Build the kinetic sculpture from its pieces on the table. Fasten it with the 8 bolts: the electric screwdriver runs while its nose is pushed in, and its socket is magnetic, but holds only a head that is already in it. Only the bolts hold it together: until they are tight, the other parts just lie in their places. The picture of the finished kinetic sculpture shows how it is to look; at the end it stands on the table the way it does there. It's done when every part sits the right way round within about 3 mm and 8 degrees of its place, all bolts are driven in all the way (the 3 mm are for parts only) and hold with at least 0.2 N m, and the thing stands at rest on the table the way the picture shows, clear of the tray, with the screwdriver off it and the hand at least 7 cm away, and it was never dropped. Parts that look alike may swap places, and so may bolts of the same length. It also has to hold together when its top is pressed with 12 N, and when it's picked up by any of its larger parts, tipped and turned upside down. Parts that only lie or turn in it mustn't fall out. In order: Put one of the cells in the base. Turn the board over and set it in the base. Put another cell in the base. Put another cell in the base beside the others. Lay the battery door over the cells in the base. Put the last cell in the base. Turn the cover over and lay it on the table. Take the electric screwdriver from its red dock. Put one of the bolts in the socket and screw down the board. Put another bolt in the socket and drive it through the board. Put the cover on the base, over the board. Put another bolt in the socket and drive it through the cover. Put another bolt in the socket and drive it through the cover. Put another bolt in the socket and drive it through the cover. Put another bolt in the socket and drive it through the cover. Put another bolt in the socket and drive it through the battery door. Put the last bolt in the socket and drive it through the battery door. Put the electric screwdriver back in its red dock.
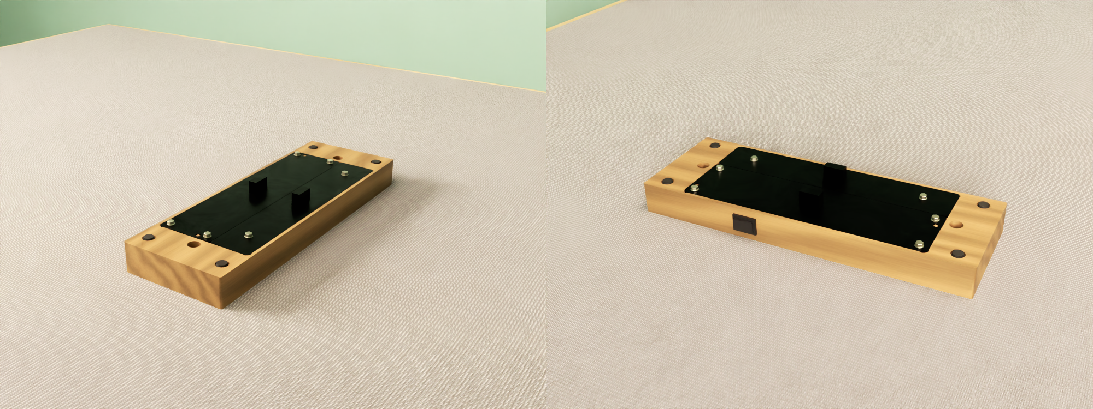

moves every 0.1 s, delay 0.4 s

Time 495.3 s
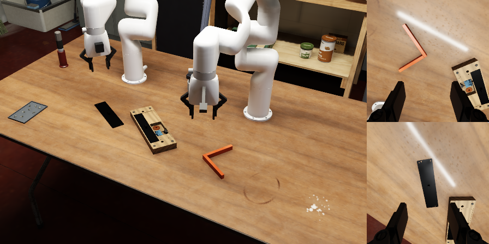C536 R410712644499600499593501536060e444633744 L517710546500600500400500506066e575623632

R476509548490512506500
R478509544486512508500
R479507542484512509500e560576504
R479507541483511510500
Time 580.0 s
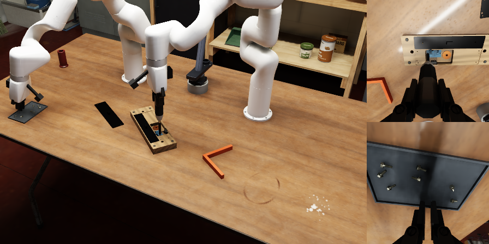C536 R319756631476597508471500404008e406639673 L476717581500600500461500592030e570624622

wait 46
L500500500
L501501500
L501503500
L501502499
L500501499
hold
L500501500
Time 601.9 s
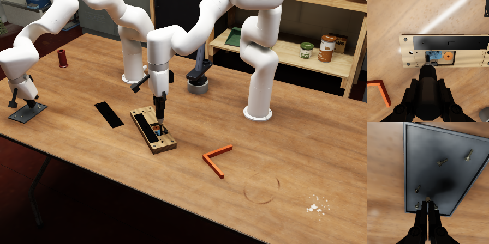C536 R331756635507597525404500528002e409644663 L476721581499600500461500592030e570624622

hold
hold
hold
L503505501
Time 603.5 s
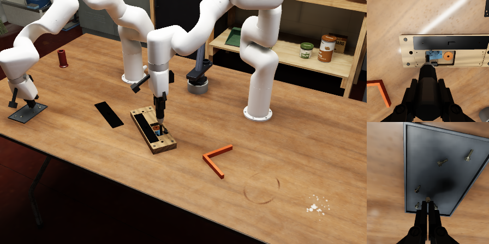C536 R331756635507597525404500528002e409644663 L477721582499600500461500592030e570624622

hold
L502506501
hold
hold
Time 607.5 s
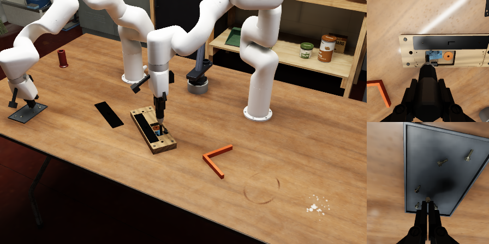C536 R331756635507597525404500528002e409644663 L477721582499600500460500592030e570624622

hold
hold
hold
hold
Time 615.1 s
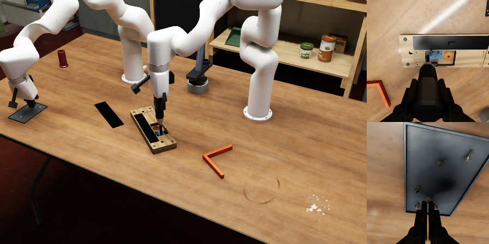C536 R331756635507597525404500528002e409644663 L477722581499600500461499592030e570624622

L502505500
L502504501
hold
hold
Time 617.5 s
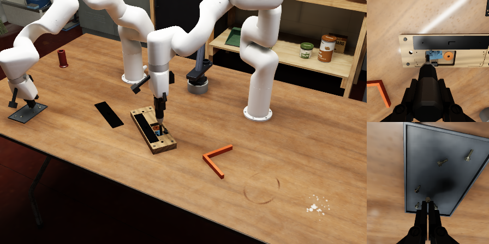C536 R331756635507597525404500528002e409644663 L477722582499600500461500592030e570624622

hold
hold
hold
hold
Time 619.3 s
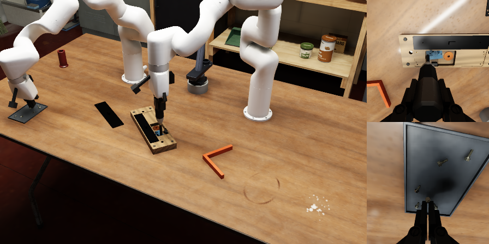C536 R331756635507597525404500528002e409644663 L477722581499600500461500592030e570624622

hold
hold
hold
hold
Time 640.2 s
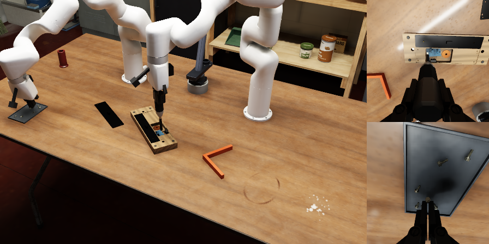C536 R331756635507597525404500528002e409644663 L477714582500600500456500590030e571624623

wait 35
L500499501
L498499505
L495499512
L490499522
L487499530
L483498537
L482498538
L482498537
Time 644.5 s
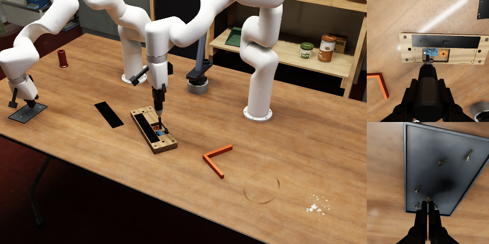C536 R331756635507597525404500528002e409644663 L475714585500600500456500590030e571624623

L485499532
L489499523
L494500513
L498500507
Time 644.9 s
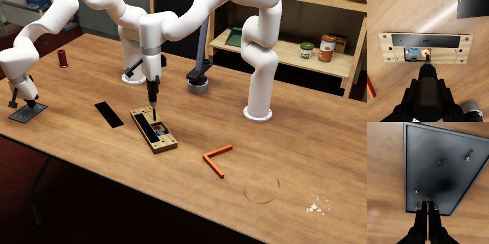C536 R331756635507597525404500528002e409644663 L469714600500600500456500590030e570624624

hold
hold
hold
hold
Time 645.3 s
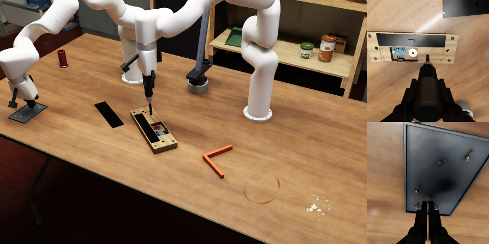C536 R331756635507597525404500528002e409644663 L465714609500600500456500590030e567625624

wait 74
L501499498
L503499493
L507499486500500501500
L513499475500501502500
L518499467499502502500
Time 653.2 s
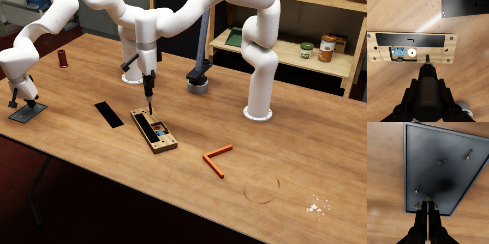C536 R331756635507597525404500528002e409644663 L465714609500600500456500590030e567625624

L522500460499502502500
L523501461
L521502463499501501500
L516502471499502501500
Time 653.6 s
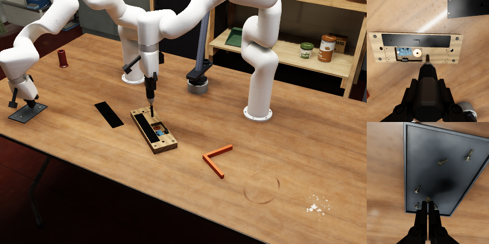C536 R331756635507597525404500528002e409644663 L467714604499600500457499590030e569624625

L509506484
L504509494
L501507500
hold
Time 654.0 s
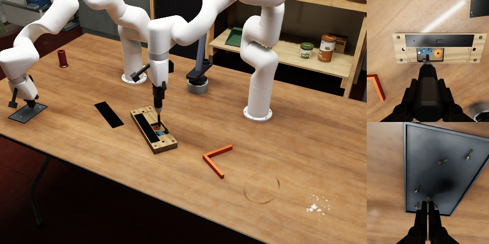C536 R331756635507597525404500528002e409644663 L477714587496600499459499591030e574623625

hold
hold
hold
hold
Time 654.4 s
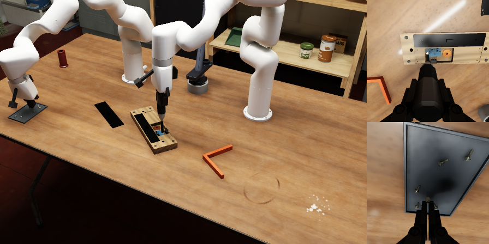C536 R331756635507597525404500528002e409644663 L479718583496600499460500592030e574623625

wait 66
L499501499
L499503499
L500505499
L500504499
L500503500
L500502500
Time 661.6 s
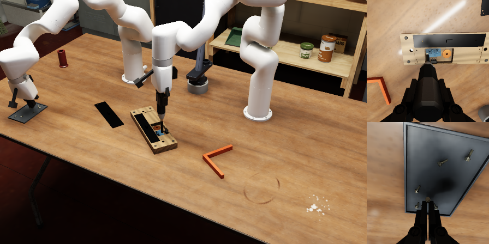C536 R331756635507597525404500528002e409644663 L479718583496600499460500592030e574623625

L500502500
hold
L500500500
L500500500
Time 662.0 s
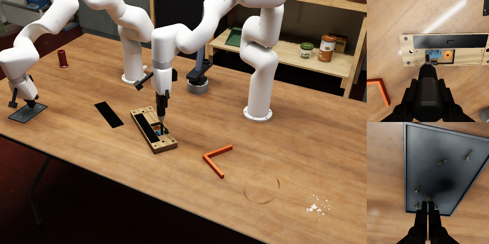C536 R331756635507597525404500528002e409644663 L479720582496600499460500592030e573624624

L500501500
hold
L501500500
hold
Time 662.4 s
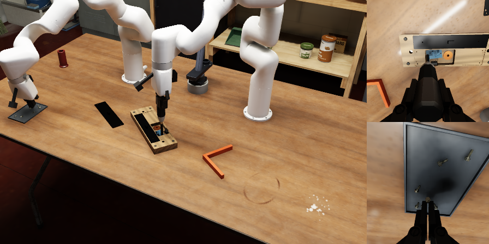C536 R331756635507597525404500528002e409644663 L479721582496600499460500592030e573624624

hold
hold
hold
hold
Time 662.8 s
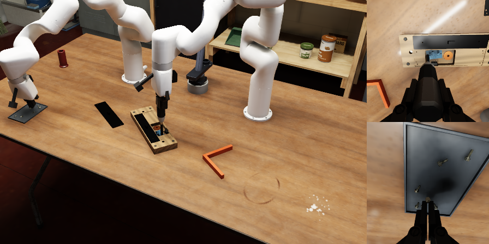C536 R331756635507597525404500528002e409644663 L479721582496600499460500592030e573624624

hold
hold
hold
hold
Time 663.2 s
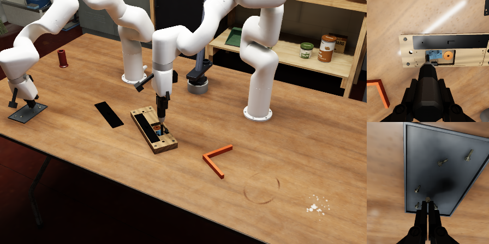C536 R331756635507597525404500528002e409644663 L479721582496600499460499592030e573624624

hold
hold
hold
hold
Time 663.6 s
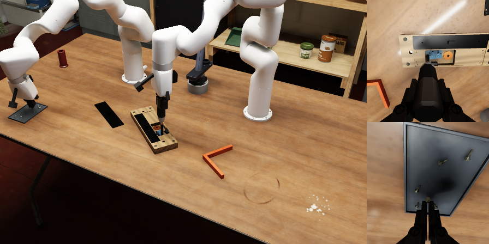C536 R331756635507597525404500528002e409644663 L479721582496600499460499592030e573624624

hold
L500499501
hold
hold
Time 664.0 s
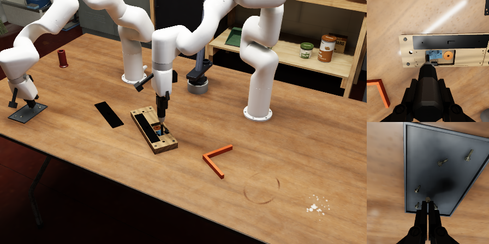C536 R331756635507597525404500528002e409644663 L479721582496600499460500592030e573624624

hold
hold
hold
hold
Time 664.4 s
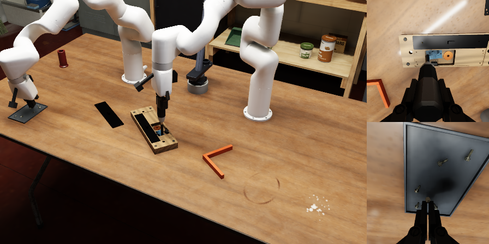C536 R331756635507597525404500528002e409644663 L479721583496600498460500592030e573624624

L500499500501500500500
hold
hold
hold
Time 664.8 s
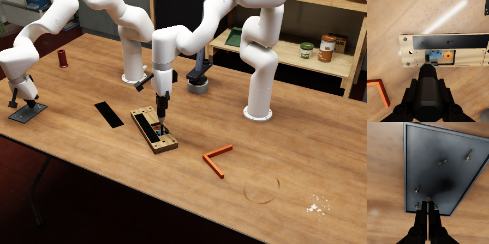C536 R331756635507597525404500528002e409644663 L479721583496600498460500592030e573624624

hold
hold
hold
hold
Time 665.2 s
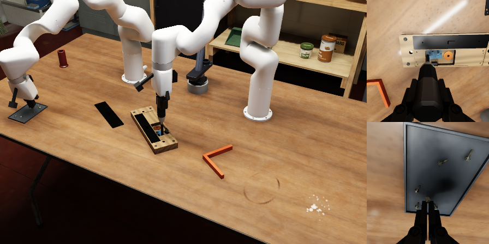C536 R331756635507597525404500528002e409644663 L479721582496600498460500592030e573624624

hold
hold
hold
hold
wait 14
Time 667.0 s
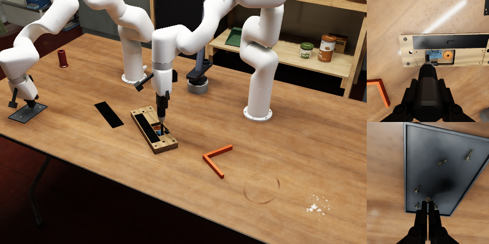C536 R331756635507597525404500528002e409644663 L479721583496600499460500592030e573624624

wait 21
L500501500
hold
L500502500
hold
L501503500
hold
hold
hold
hold
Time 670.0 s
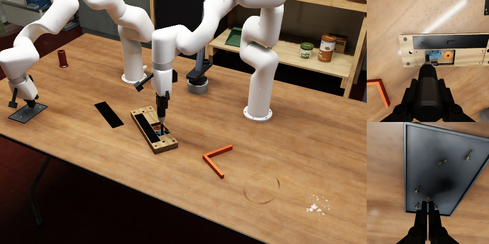C536 R331756635507597525404500528002e409644663 L479721582496600499460500592030e573624624

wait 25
L500502500501504500500
L501502500501511500500
L501502500500517500500
L501502500500519500500
L501502500500519500500
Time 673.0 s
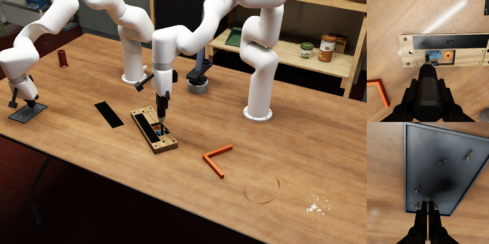C536 R331756635507597525404500528002e409644663 L479721582496600499461499592030e573624624

L501502500501519500500
L501502500501520500500
L500502500500520500500
L500502500500519500500
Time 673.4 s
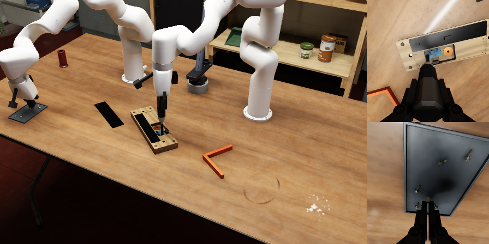C536 R331756635507597525404500528002e409644663 L479721582496600500483499599030e573624624

L499502500500519500500
L499503499501519500500
L499503500501519500500
L500502500501519500500
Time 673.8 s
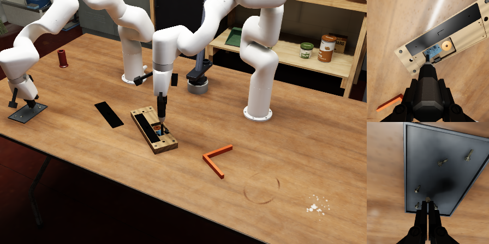C536 R331756635507597525404500528002e409644663 L479721582496600501512500599030e573624624

L500502500500519500500
L500503500500520500500
L501503500501519500500
L501503500501515500500
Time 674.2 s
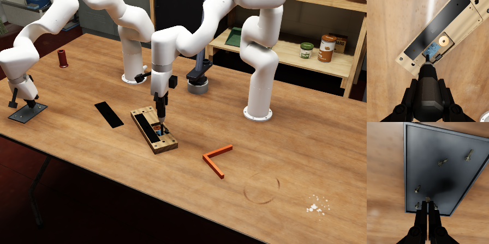C536 R331756635507597525404500528002e409644663 L479721582496600502538499592030e572624623

L501503500501508500500
hold
hold
hold
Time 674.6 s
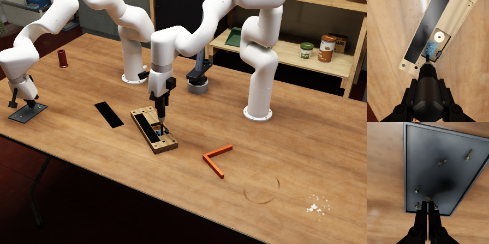C536 R331756635507597525404500528002e409644663 L479721582497600503562499579030e572624623

hold
hold
hold
hold
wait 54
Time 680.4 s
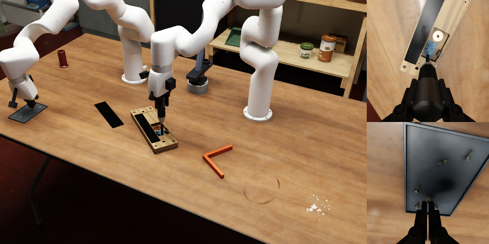C536 R331756635507597525404500528002e409644663 L479721582497600503565499576030e571624623

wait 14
L500502501500503500500
L499502500500509500500
L499501500500512500500
L499501500501513500500
L499501500501513501500
L499501500501513501500
L499501500500513501500
